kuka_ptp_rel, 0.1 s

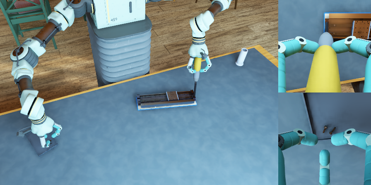R joints 58 56 -60 67 -139 104 -8, 521 -502 40, 0 0 -100, -95 30 0, 25, tips 0 -21 132, 18 10 132, -18 10 132. L joints 105 56 -111 121 -127 82 -30, 486 263 175, 30 -3 -95, 25 -96 11, 24, tips 0 21 132, 16 -9 132, -18 -11 132. Torso joints 345. Base. Camera 1218 -331 986, -63 24 -73, 36 93 0

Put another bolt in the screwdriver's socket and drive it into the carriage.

R: GRIP(25.2)
L: PTP_REL {A1 -0.01, A2 0.08, A3 -0.01, A4 0.01, A5 -0.01, A6 -0.01, A7 -0.06}
L: GRIP(9.7)
